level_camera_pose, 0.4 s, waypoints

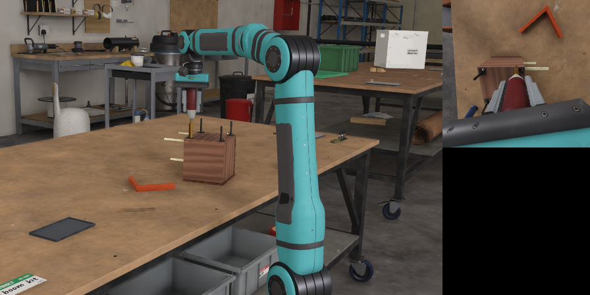R -92 294 1982, 1 100 0, -100 1 9, 35. Base. Camera 555, 1 21 98, 100 -3 0
R477574745501600500400501509035 B500500500

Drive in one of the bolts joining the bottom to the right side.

R477575745501600500400501509000
